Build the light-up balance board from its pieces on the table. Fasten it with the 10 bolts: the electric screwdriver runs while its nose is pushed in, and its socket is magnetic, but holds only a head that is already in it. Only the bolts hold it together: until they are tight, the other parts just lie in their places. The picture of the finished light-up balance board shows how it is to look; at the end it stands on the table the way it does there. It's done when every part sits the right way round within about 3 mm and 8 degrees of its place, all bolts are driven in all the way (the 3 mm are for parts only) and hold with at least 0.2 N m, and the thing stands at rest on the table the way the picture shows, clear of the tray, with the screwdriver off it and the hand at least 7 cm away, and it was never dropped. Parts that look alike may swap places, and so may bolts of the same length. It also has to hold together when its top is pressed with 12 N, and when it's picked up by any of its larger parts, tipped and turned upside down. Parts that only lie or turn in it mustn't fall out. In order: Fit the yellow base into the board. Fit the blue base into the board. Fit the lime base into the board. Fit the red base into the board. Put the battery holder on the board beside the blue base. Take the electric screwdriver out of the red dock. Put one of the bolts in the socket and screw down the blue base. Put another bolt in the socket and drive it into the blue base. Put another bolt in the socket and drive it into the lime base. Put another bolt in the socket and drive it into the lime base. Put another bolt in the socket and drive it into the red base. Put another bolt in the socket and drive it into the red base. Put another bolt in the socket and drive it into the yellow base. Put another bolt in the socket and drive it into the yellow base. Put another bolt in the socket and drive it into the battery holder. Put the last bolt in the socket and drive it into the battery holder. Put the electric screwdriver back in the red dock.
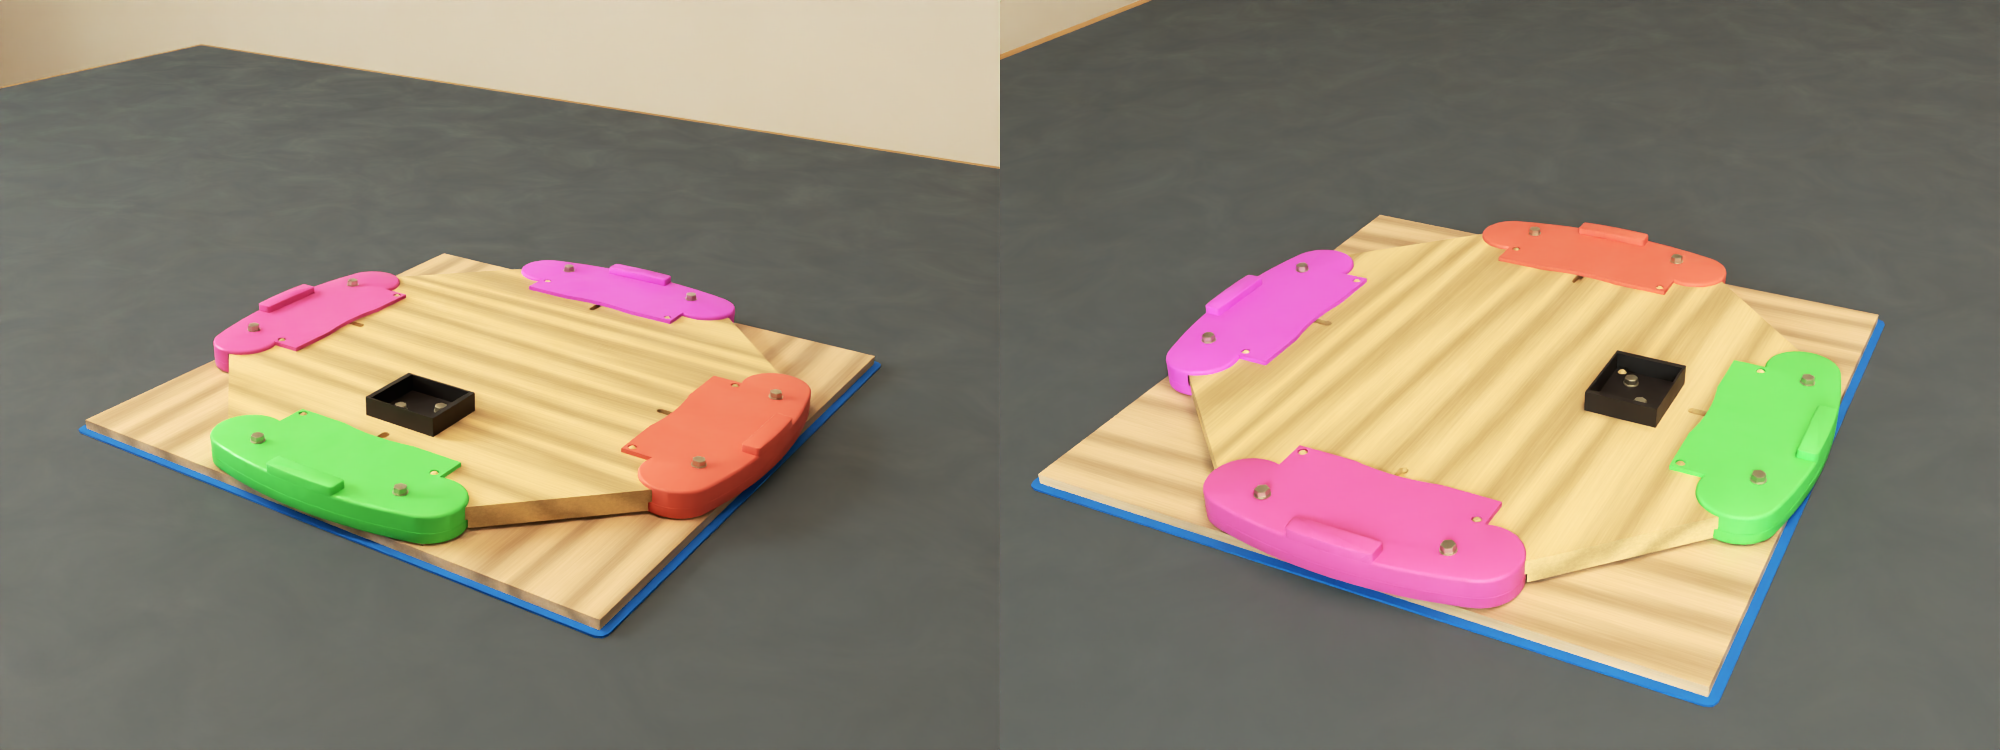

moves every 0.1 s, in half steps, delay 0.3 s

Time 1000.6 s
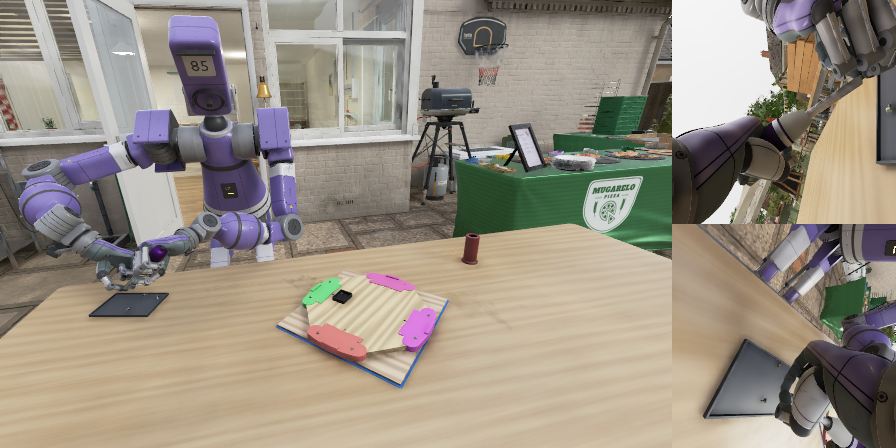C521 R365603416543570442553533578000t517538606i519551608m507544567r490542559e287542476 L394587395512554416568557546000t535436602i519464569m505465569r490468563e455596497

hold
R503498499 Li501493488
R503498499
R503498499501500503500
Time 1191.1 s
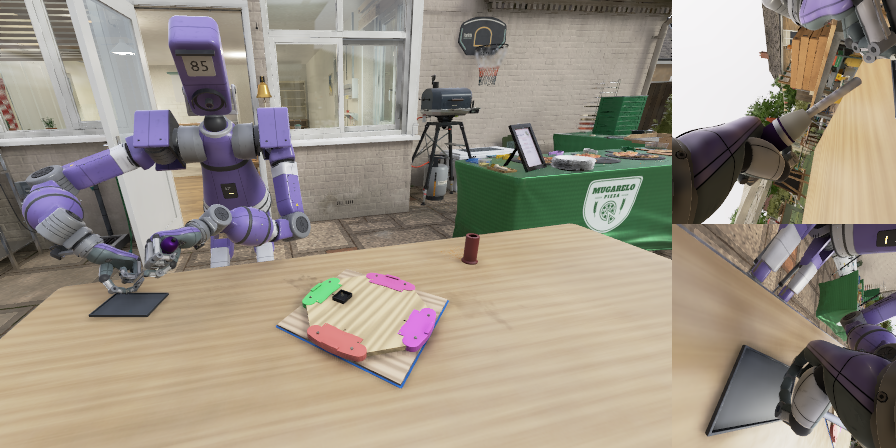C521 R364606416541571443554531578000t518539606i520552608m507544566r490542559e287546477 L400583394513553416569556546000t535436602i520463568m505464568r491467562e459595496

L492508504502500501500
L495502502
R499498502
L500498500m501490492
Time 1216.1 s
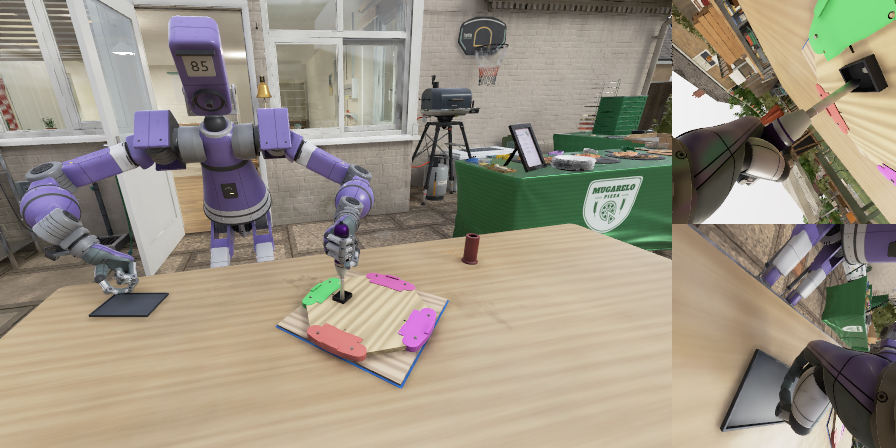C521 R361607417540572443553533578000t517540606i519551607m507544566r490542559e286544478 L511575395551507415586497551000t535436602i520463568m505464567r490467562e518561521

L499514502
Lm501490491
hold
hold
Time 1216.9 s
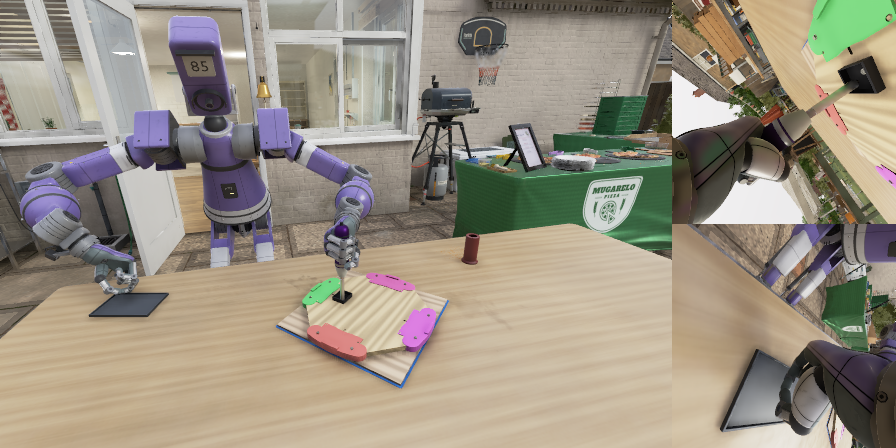C521 R361607417540572443553533578000t517540606i519551607m507544566r490542559e287544478 L511575395551507415586497551000t535436602i520463568m506464567r491467562e518561521

hold
hold
Li501493490
hold
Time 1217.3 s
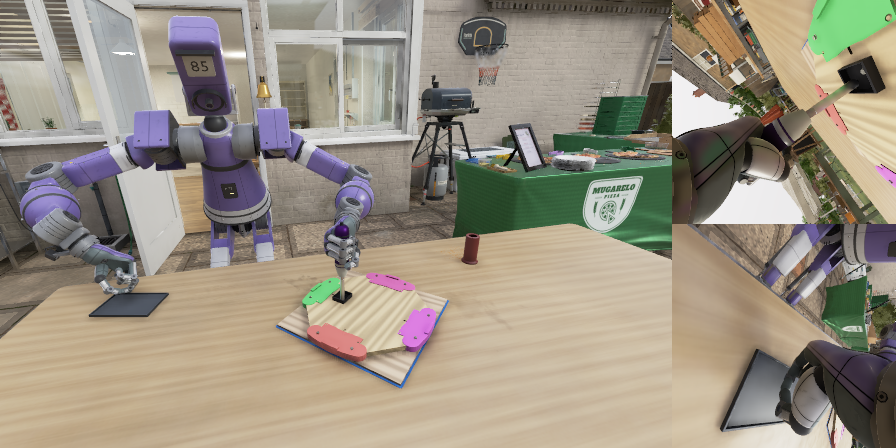C521 R361607417540572443553533578000t517540606i519551607m507544566r490542559e286544478 L511575395552507415586497551000t535436602i520463568m506464567r491467562e518561521

hold
hold
hold
hold
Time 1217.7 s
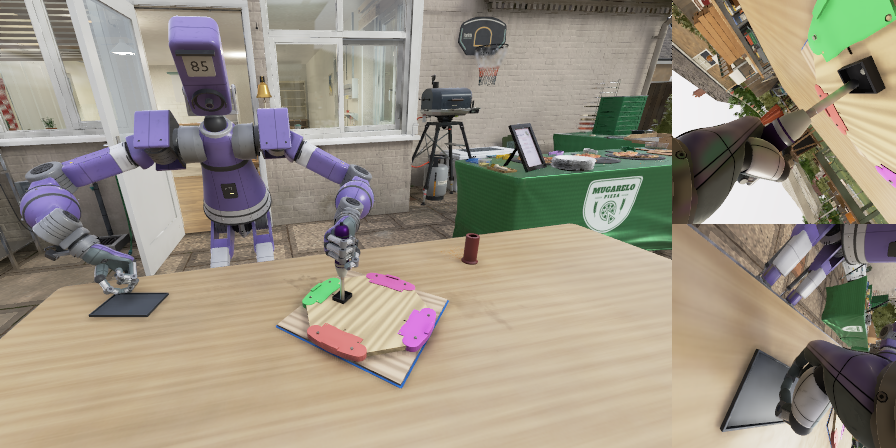C521 R361607417540572443553533578000t517540606i519551607m507544566r490542559e286544478 L511575395552507415586497551000t535436602i520463568m506464567r491467562e518561521

hold
hold
Lm499490492
hold
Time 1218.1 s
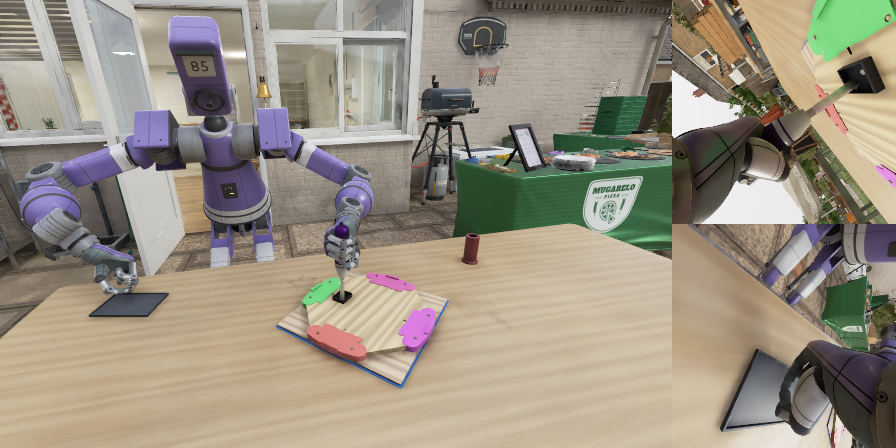C521 R361607417540572443553533578000t517540606i519551607m507544566r490542559e286544478 L511575395552507415586497551000t535436602i520463568m506464567r491467562e518561521

hold
hold
Lm500490492
hold
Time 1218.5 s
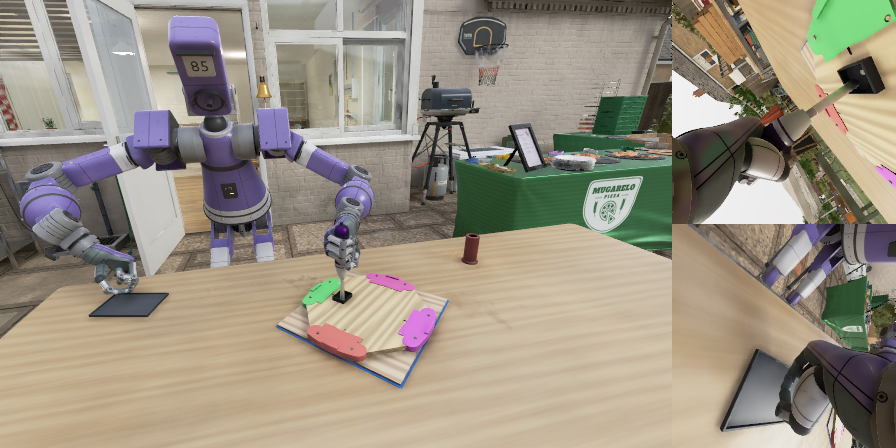C521 R361607417540572443553533578000t517540606i519551607m507544566r490542559e286544478 L511575395552507415586497551000t535436602i520463568m505464567r491467562e518561521

L500510500
hold
hold
hold
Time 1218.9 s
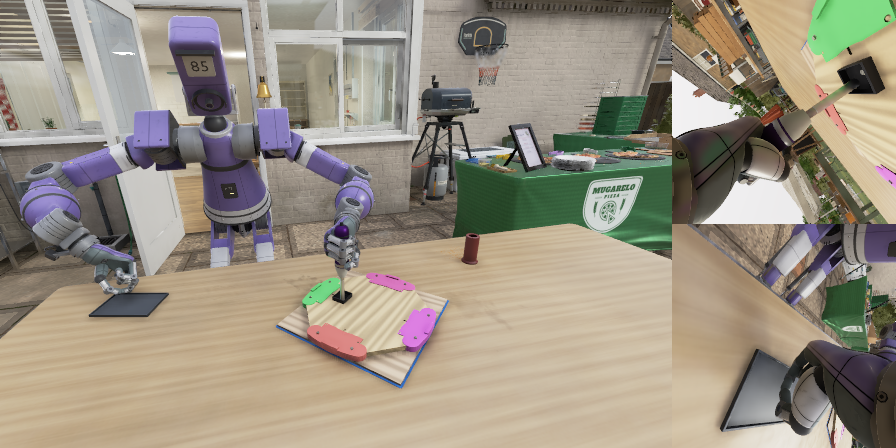C521 R361607417540572443553533578000t517540606i519551607m507544566r490542559e286544478 L511575395552507415586497551000t535436602i520463568m505464567r491467562e518562521

hold
hold
Lm501490492
L499510502
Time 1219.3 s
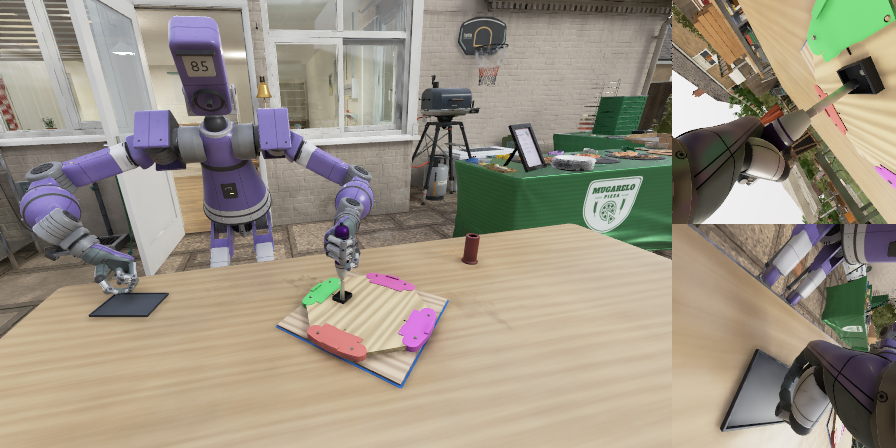C521 R361607417540572443553533578000t517540606i519551607m507544566r490542559e286544478 L511575395552507415585497552000t535436602i520463568m505464567r491467562e518562521

hold
hold
Lm500490492
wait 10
Lm499490492
hold
hold
Lm500490492
hold
hold
hold
hold
L500510500
hold
hold
hold
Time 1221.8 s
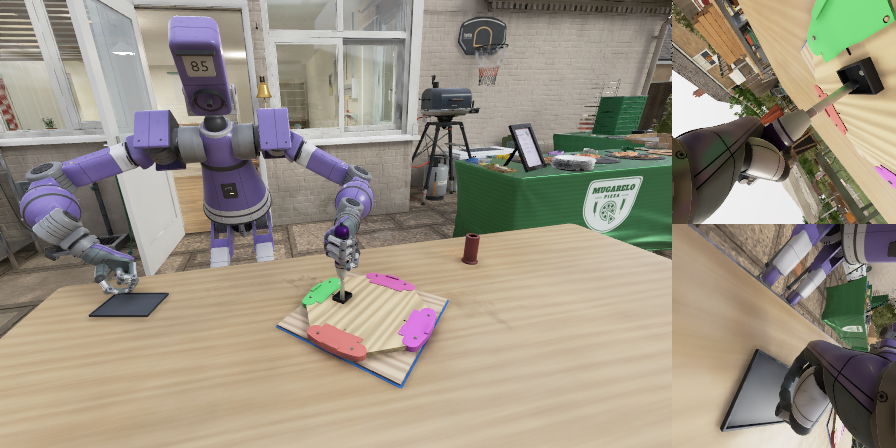C521 R361607417540572443553533578000t517540606i519551607m507544566r490542559e286544478 L511575395552507415586497551000t535436602i520463568m505464567r491467562e518562521

hold
hold
Lm501490492
hold
hold
hold
hold
hold
Lm500490492
Li500493489
hold
hold
hold
hold
Li501493489
hold
hold
Lm499490492
hold
hold
hold
hold
Lm500490492
hold
hold
hold
Lm501490492
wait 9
Lm500490492
Li501493489
hold
hold
hold
hold
Lm499490492
hold
hold
hold
hold
hold
hold
Lm501490491
hold
hold
hold
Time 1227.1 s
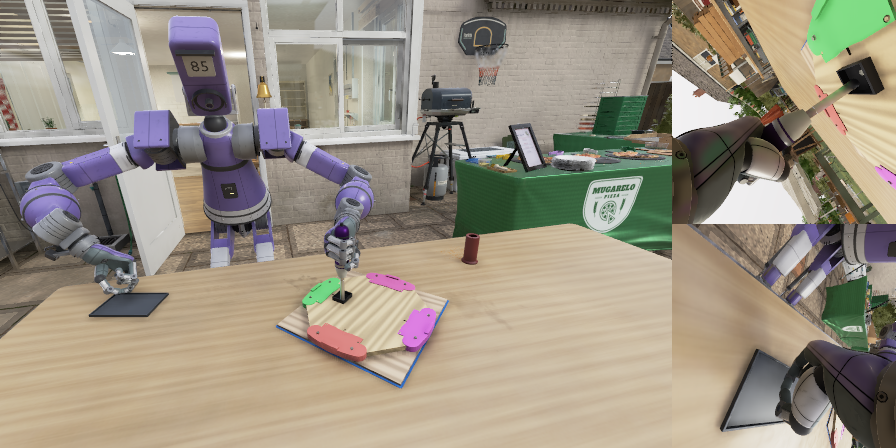C521 R361607417540572443553533578000t517540606i519551607m507544566r490542559e286544478 L511575395551507415586497551000t535436602i520463568m505464567r491467562e518562521

Lm500490492
hold
hold
hold
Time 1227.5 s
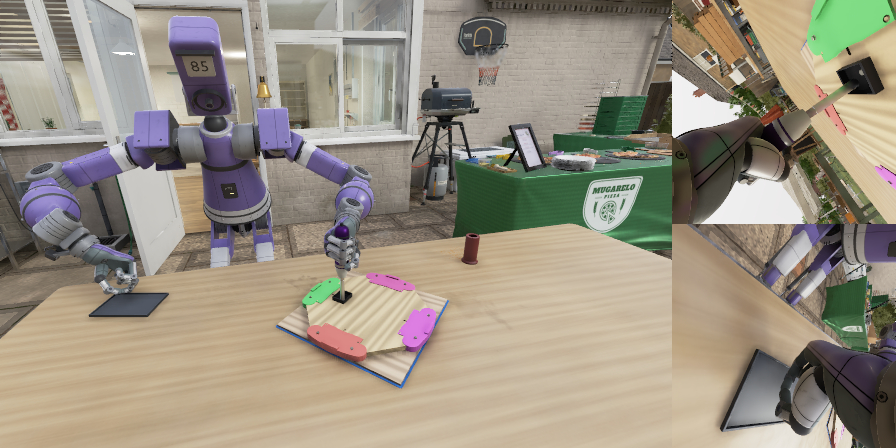C521 R361607417540572443553533578000t517540606i519551607m507544566r490542559e286544478 L511575395551507415586497551000t535436602i520463568m506464567r491467562e518562521

L497506501
L497502501
L500496500
L500490500
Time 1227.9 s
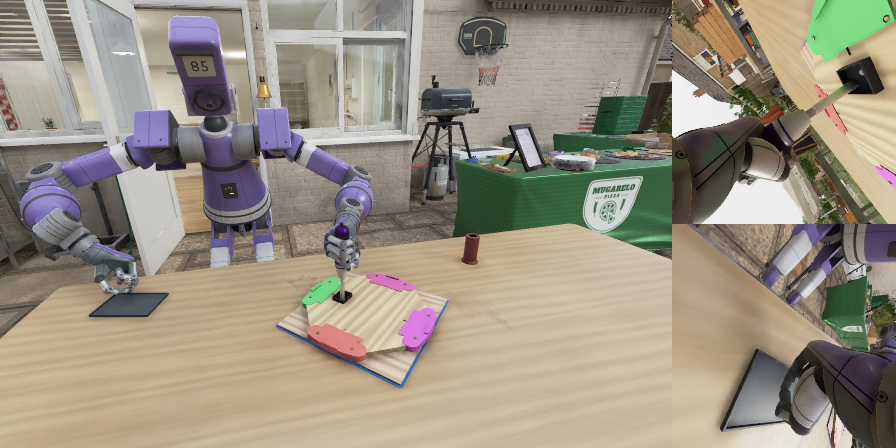C521 R361607417540572443553533578000t517540606i520551607m507544566r490542559e286544478 L511575395552507415586497551000t535436602i520463568m506464567r491467562e518562521

L500482500
L501468503
L505458508500496500500
L513460516502492501500
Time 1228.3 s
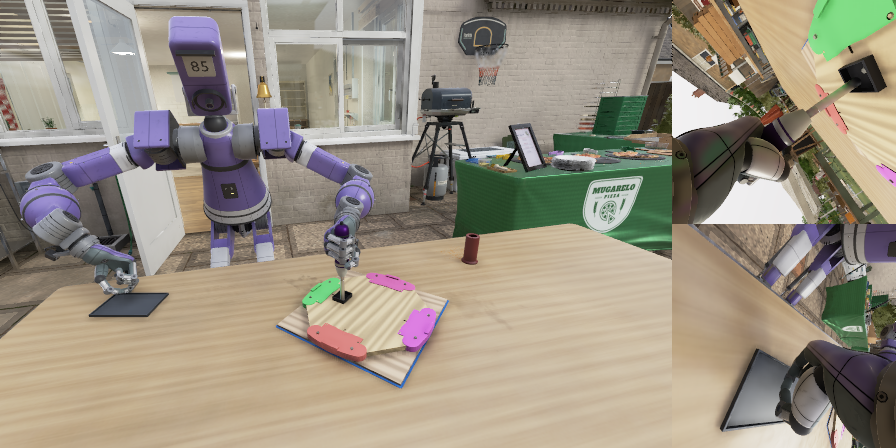C521 R361607417540572443553533578000t517540606i519551607m507544566r490542559e286544478 L511573394552507415586496551000t535436602i520463568m506464567r491467562e519560521

L530466533502482501500
L549476551500474500500e511484545
L562482564500466500500
L570484571500462500500m499490492
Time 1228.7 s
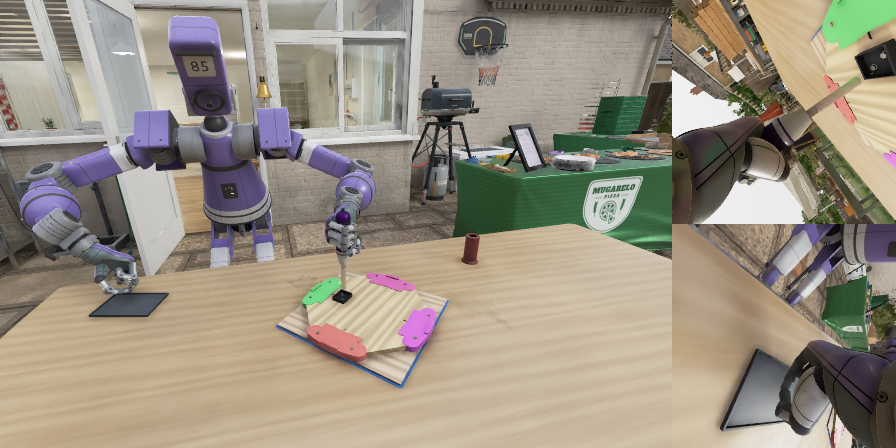C521 R361607417540572443553533578000t517540606i519551607m507544566r490542559e286544478 L515566398557507418582496557000t535436602i520463568m506464567r491467562e521555524

L571486572500460500500
L574488570500460500500
L573488568500460500500
L571488567500462500500
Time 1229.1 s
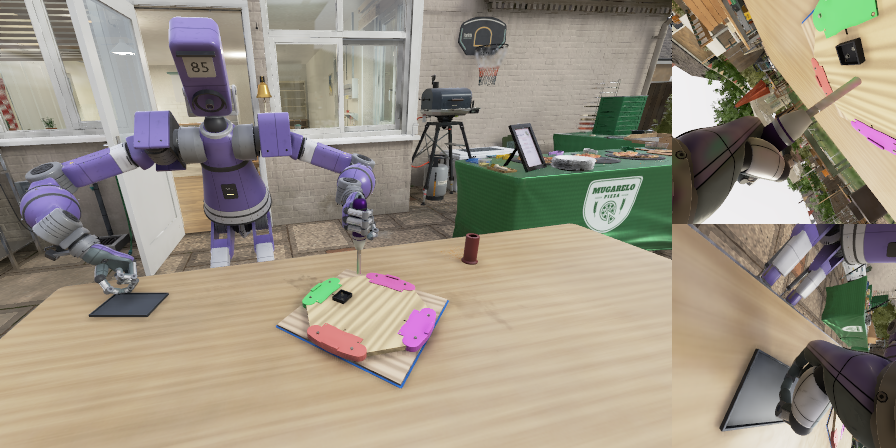C521 R361607417540572443553533578000t517540606i519551607m507544566r490542559e286544478 L527563411573507432568496573000t535436602i520463568m505464567r491467562e523553532

L574488570502462501500m500490492
L577486574502460501500
L580486573500458500500
L581486573500458500500
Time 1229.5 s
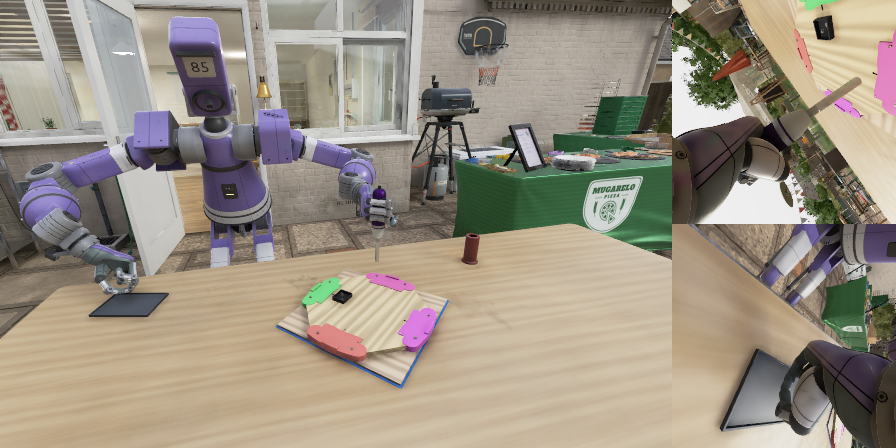C521 R361607417540572443553532578000t517540606i519551607m507544566r490542559e286545478 L544560428590506456544496590000t535436602i520463568m505464567r491467562e523548544

L580486571500458500500
L578488570500458500500
L580490571502458501500e494506511
L582492571502460501500
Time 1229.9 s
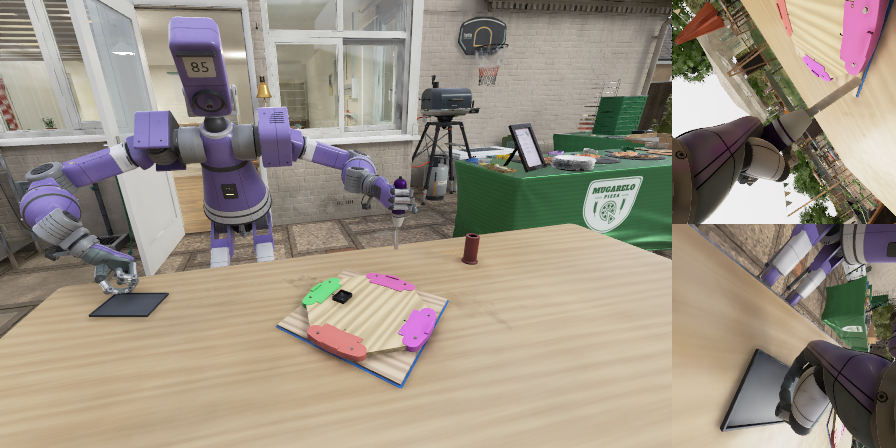C521 R361607417540572443553533578000t517540606i519551607m507544566r490542559e286545478 L560557444598506483518496598000t535436602i520463568m505464567r491467562e520552550

L577490563500462500500
L566492551500468500500
L550492538500476500500
L531496526499484502500m501490492
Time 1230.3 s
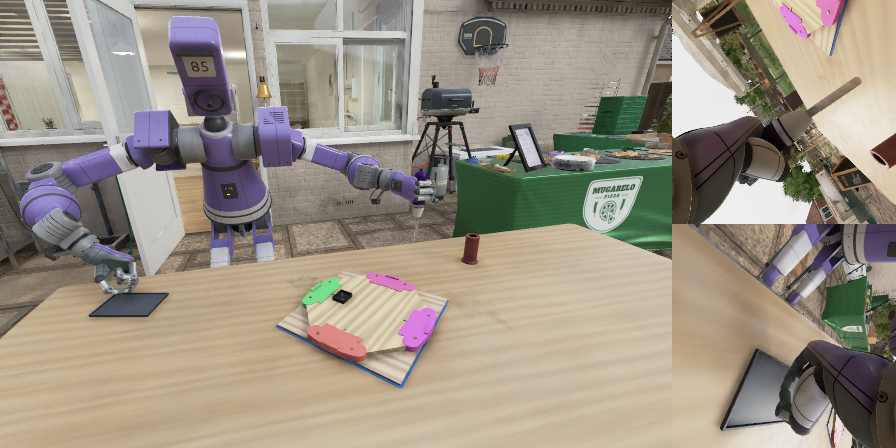C521 R361607417540572443553533578000t517540606i519551607m507544566r490542559e286544478 L576555459599506510490495599000t535436602i520463568m505464567r491467562e519553551

L512498513499492502500
L502498505
hold
hold
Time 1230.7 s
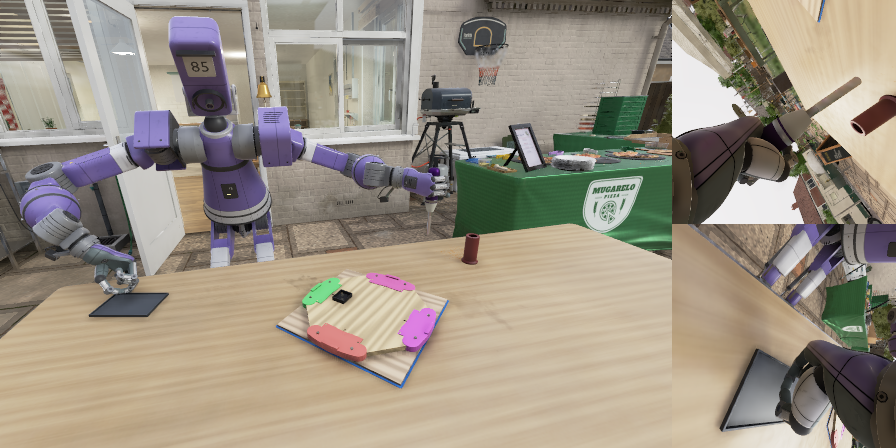C521 R361607417540572443553533578000t517540606i519551607m507544566r490542559e286544478 L584555465597506522478496597000t535436602i520463568m506464567r491467562e519554551

Lm500490492
hold
hold
hold
Lm499490492
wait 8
Lm500490492
hold
hold
hold
hold
hold
hold
Lm501490491
Lr498489493
hold
hold
hold
hold
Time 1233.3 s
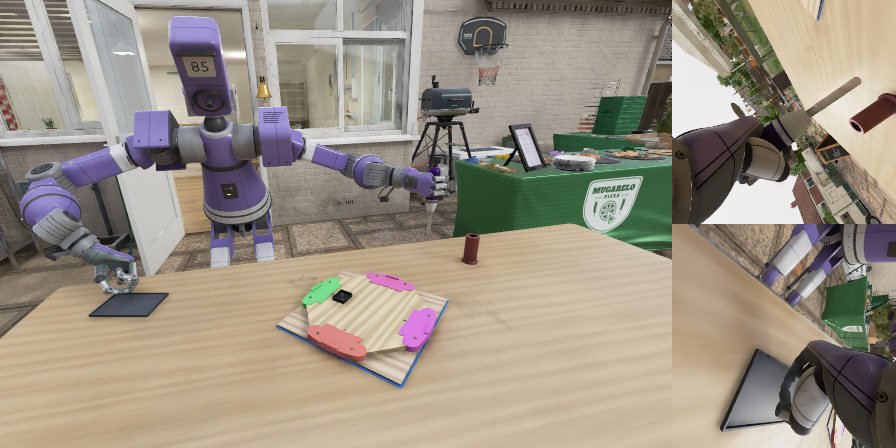C521 R361607417540572443553533578000t517540606i519551607m507544566r490542559e286544478 L583555465597505522478495597000t535436602i520463568m506464567r490467562e519554551

Lm500490492
Lr499490492
hold
L508498501e503492499
L520498499r500489492
L541496498497500501500
L559496497
L572494497499500504500m499490491
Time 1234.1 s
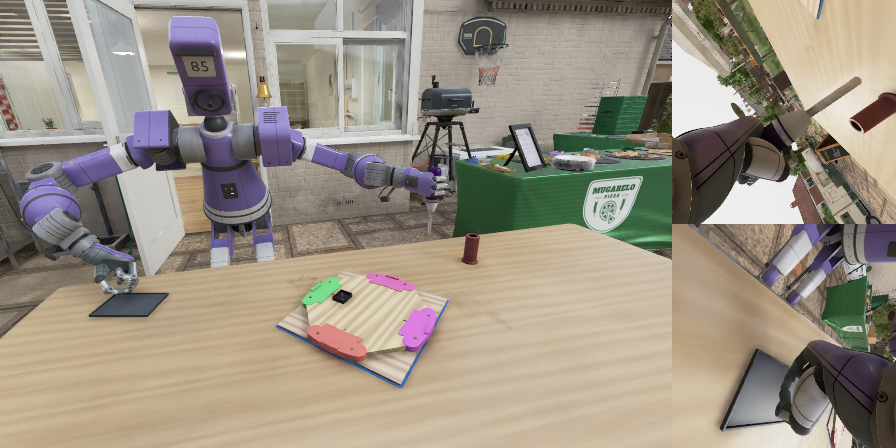C521 R361607417540572443553533578000t517540606i519551607m507544566r490542559e287544478 L585554465597505522478495597000t535436602i520463568m506464568r490467562e519553550

L574496496
L574496498
L573496500e517466477
L573496500
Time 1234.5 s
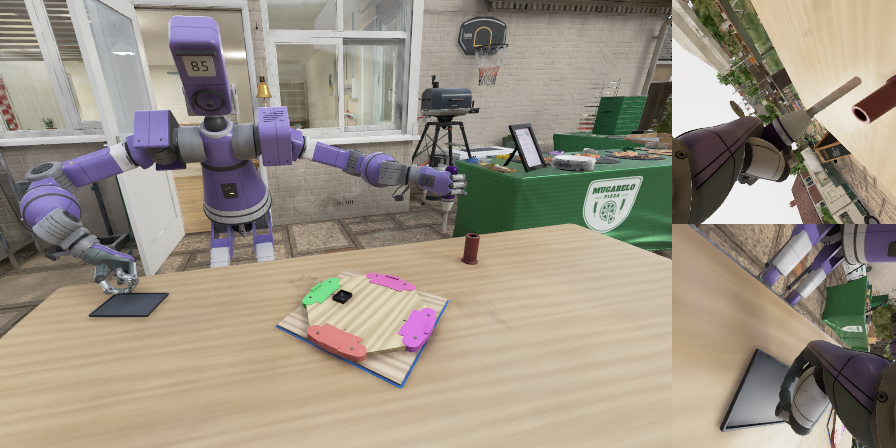C521 R361607417540572443553533578000t517540606i519551607m507544566r490542559e287544478 L597554465597506523478496597000t535436602i520463568m505464567r491467562e521550548

L566500499
L551506500497500501500m500490492
L532514501r499490492
L513518500
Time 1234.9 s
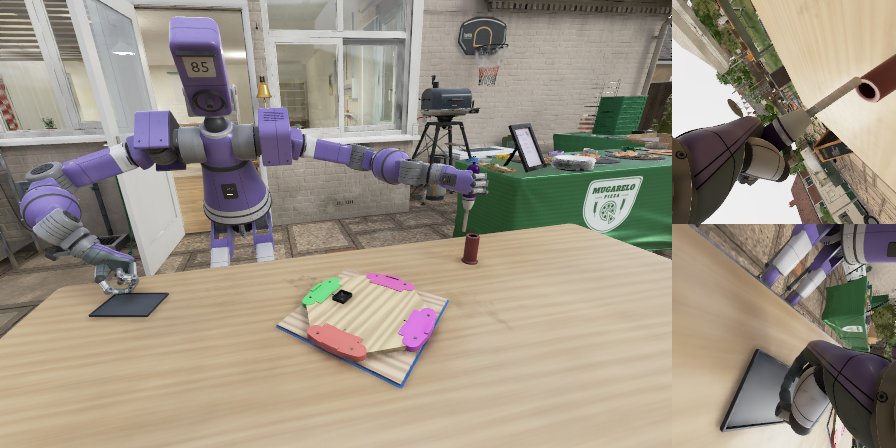C521 R361607417540572443553533578000t517540606i519551607m507544566r490542559e286544478 L614554465597506523477496597000t535436602i520463568m505464567r491467562e525542542

L504520500
L500522500
L500520500
L500514500
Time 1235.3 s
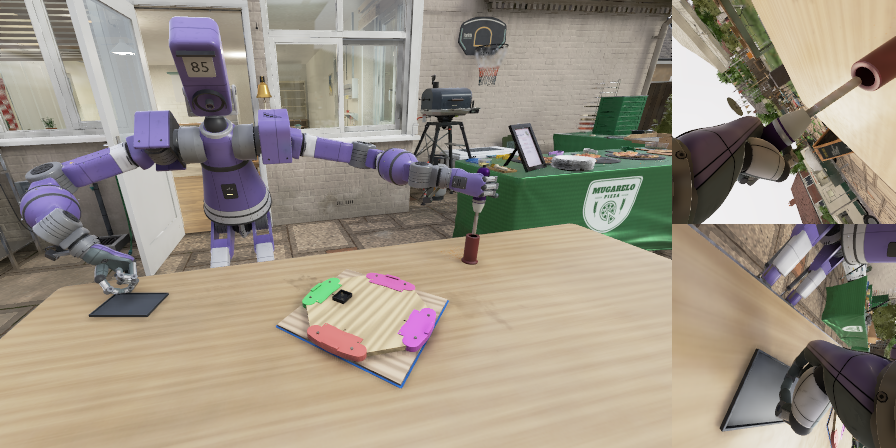C521 R361607417540572443553533578000t517540606i519551607m507544566r490542559e286544478 L618557465597507523477497597000t535436602i520463568m505464567r491467562e525542539

L500508500
hold
Li500493490
hold
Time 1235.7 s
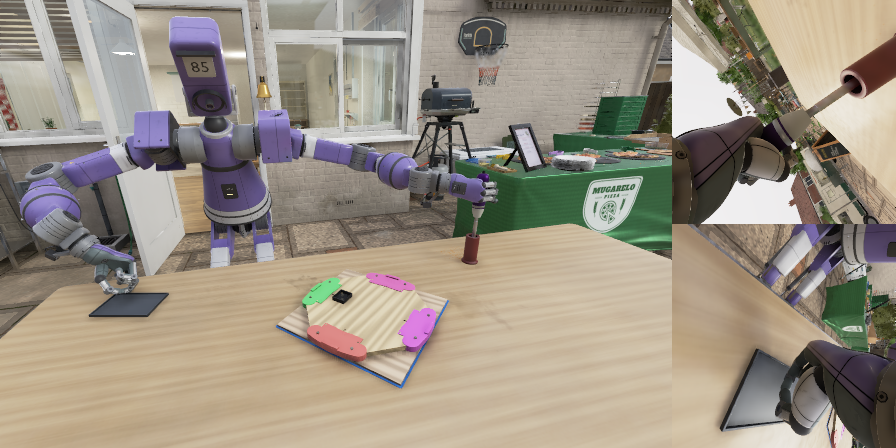C521 R361607417540572443553533578000t517540606i519551607m507544566r490542559e286544478 L618560465597506523477497597000t535436602i520463568m505464567r491467562e525543539

Lm501490492
hold
hold
Lr498490491
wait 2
Lm500490491
hold
L500508500i501493490r499490492
L500520500
L498534499
L498542499
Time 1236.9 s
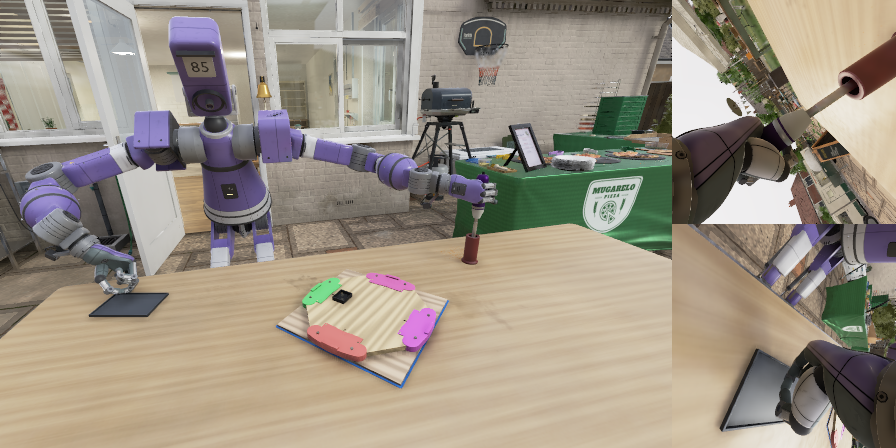C521 R361607417540572443553533578000t517540606i519551607m507544566r490542559e286544478 L618561465597506523477497597000t535436602i520463568m506464567r490467562e525544539

L499548502m499490492r500489492
L500544500
L500536500
L498528499
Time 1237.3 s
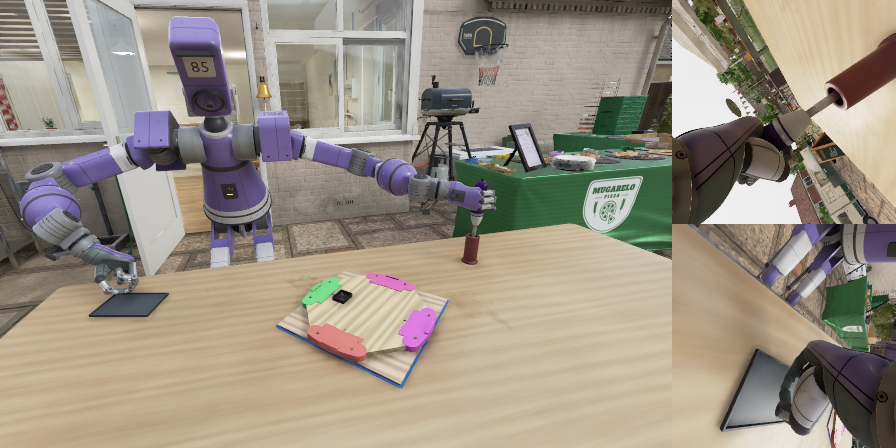C521 R361607417540572443553533578000t517540606i519551607m507544566r490542559e286544478 L618567465597507523477497597000t535436602i520463568m506464567r490467562e524549538

L499522502
L498514499
L498508499m500490492
L500506500
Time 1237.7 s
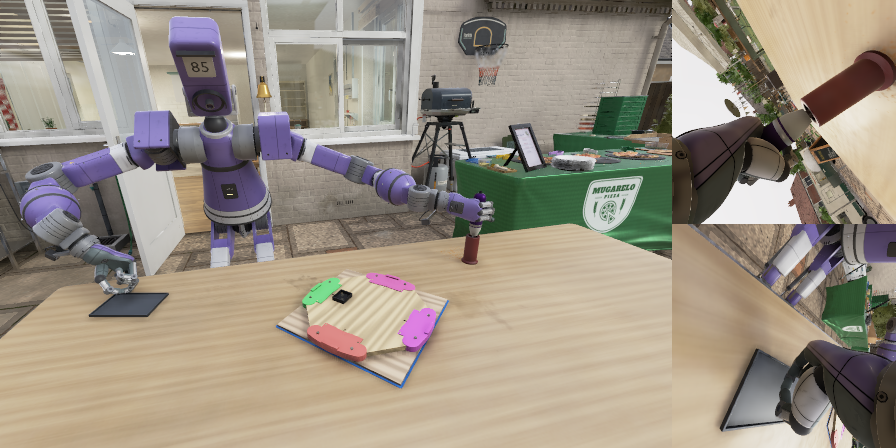C521 R361607417540572443553533578000t517540606i519551607m507544566r490542559e286544478 L618576465597507523477497597000t535436602i520463568m505464567r491467562e521556536

L502504501499500502500
hold
hold
Lr499490492
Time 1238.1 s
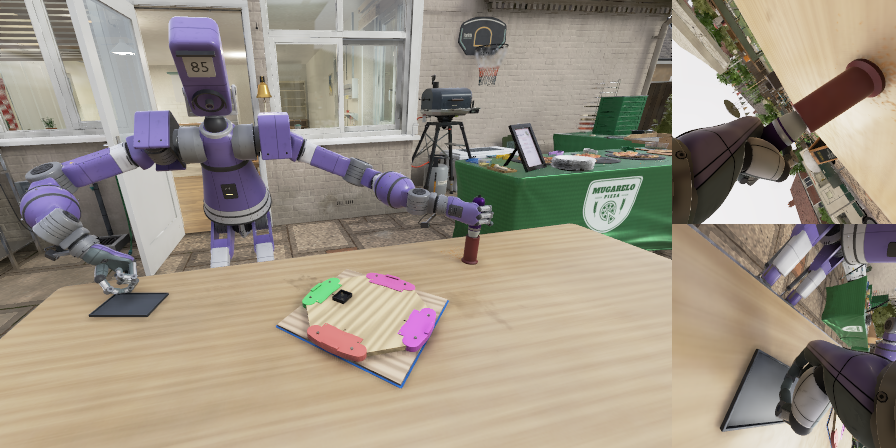C521 R361607417540572443553533578000t517540606i519551607m507544566r490542559e286544478 L617578465597507522478497597000t535436602i520463568m505464567r491467562e521557536

hold
Lm501490492
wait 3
Lr499490491
L500502500501500498500t499499500i500498499m500497497r499496497
Lt499505506i500502513m500498502r499497499
L502502501t499524519i501493539m499494524r500500510
Lt490549523i502462556m499466550r498482544
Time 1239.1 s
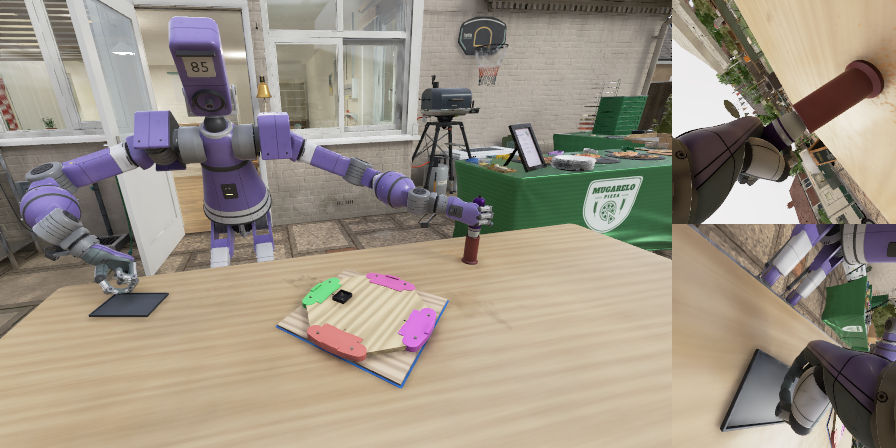C521 R361607417540572443553533578000t517540606i519551607m507544566r490542559e286544478 L618578465597508522478497598000t535436602i520463568m506464568r491467562e521556536

Lt485560516i503434544m499445552r496452557
Lt487550504i502442518m499438532r496430545
Lt488532497i499466499r499440516
Lt493516496i499488497m499480500
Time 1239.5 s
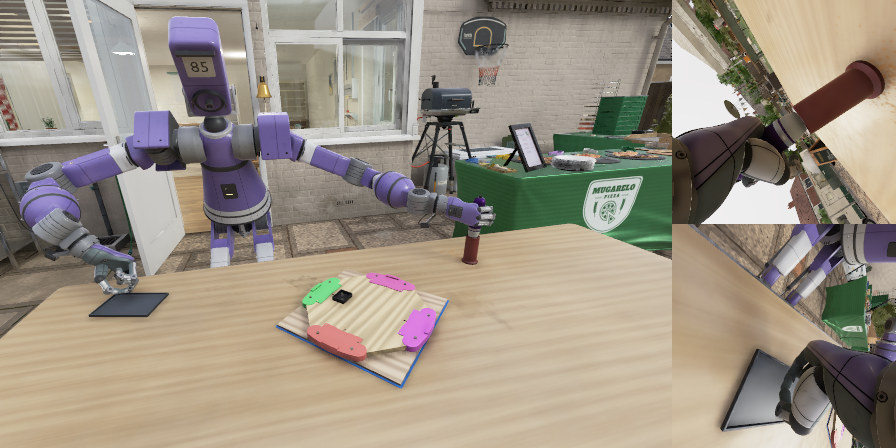C521 R361607417540572443553533578000t517540606i519551607m507544566r490542559e286544478 L618578465597507522478497597007t531469624i522444619m505449607r490463592e521556535

Lt495507498r501489497
Lm500497500r500497499
hold
hold
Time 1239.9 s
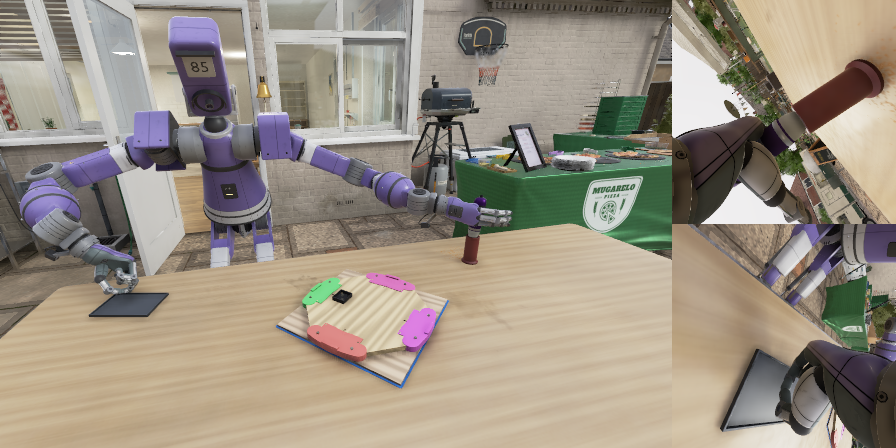C521 R361607417540572443553533578000t517540606i519551607m507544566r490542559e286544478 L618578465597507522478497597096t516511624i522396625m504396626r488395622e521557535

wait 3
L498500499
L494500500
L488500498
L478500496
L466498494e501492515
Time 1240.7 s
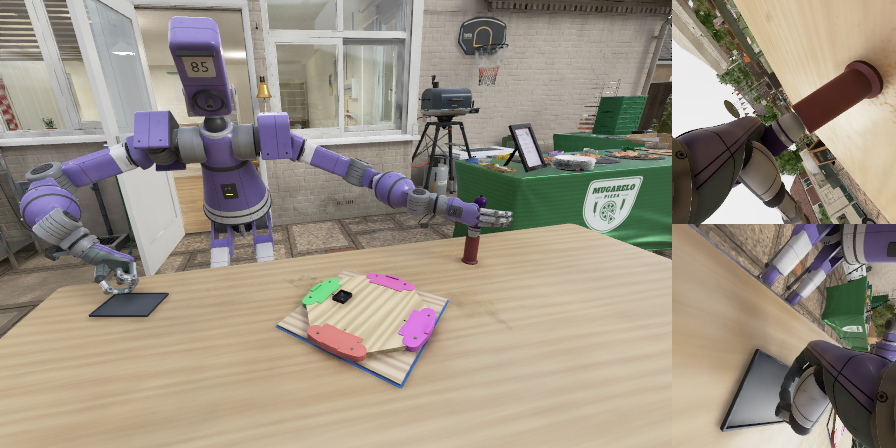C521 R361607417540572443553533578000t517540606i519551607m507544566r490542559e286544478 L617578465597507522478497597096t515512623i522395624m504394626r487393622e521557536

L452496491
L439494486
L423496482
L420492481
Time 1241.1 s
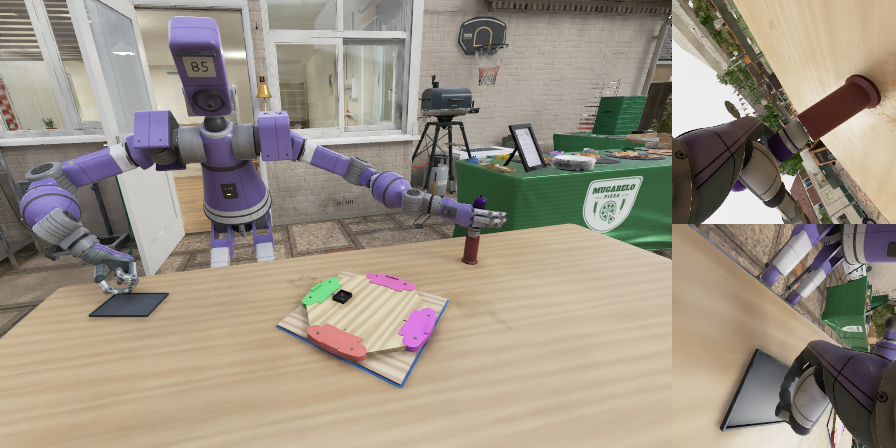C521 R361607417540572443553533578000t517540606i519551607m507544566r490542559e286544478 L610578464597507522478497597096t515512623i522395624m504394626r487393622e521555539

L423494482
L439494486
L457498490
L474500495
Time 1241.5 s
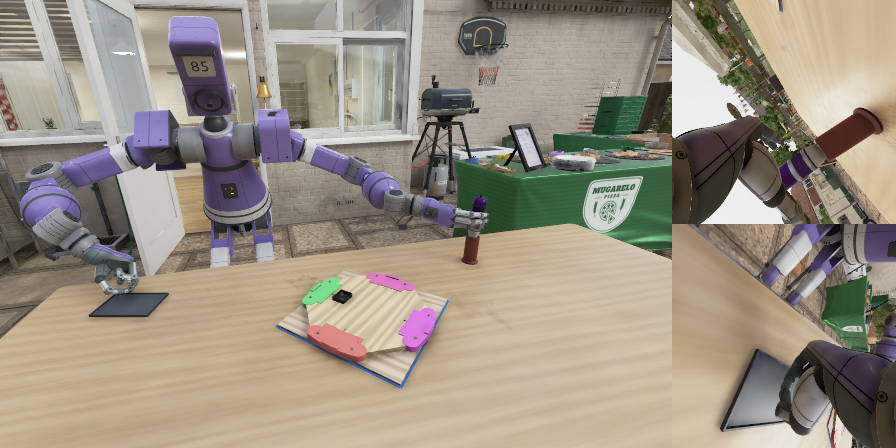C521 R361607417540572443553533578000t517540606i519551607m507544566r490542559e286544478 L595577460597507522478497598096t515512623i522395624m504394626r487393622e519557542

hold
hold
hold
hold
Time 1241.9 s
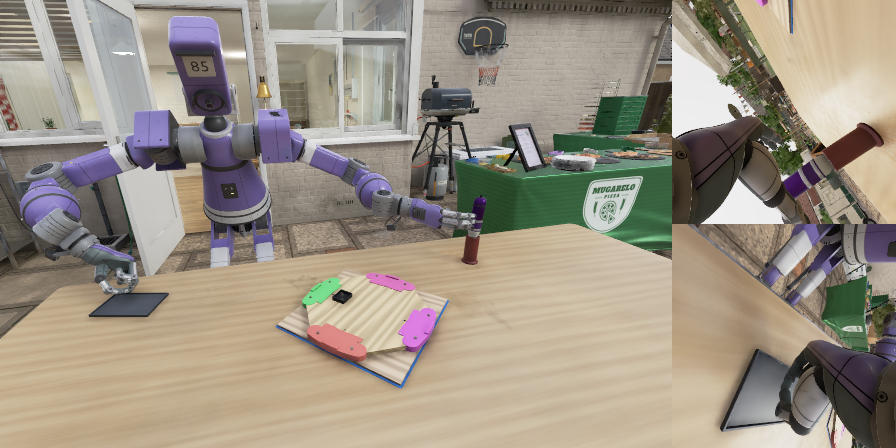C521 R361607417540572443553533578000t517540606i519551607m507544566r490542559e286544478 L588576458597507522478497597096t515512623i522395624m504394626r487393622e519558543

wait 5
Rt500500499i500501500m500500501
Rt499492501i498511501m500501503r500499503
Rt499484500i497521501m500500505r500499505
Rt499481501m500500503r500499506
Ri498514500m500500502r500499504
Rt500493500m500500504
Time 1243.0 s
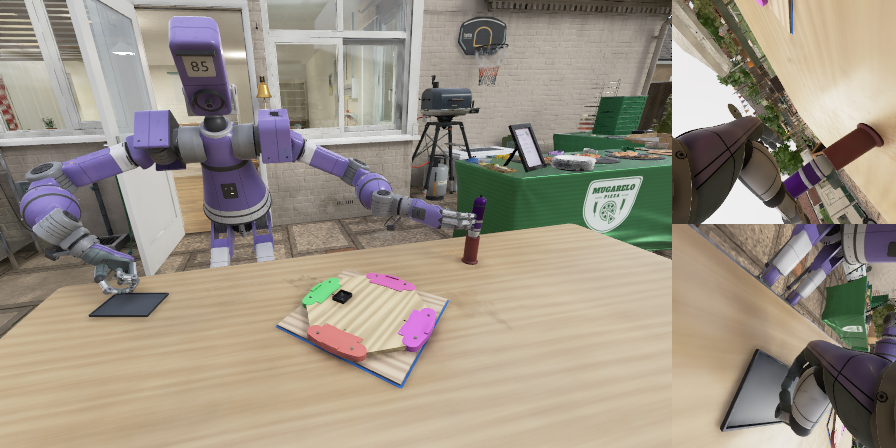C521 R361607417540572443553533578004t517533606i518561608m507544569r490541562e286544478 L589576458597507522478496597096t515512623i522395624m504394626r487393622e519558542

hold
hold
hold
hold
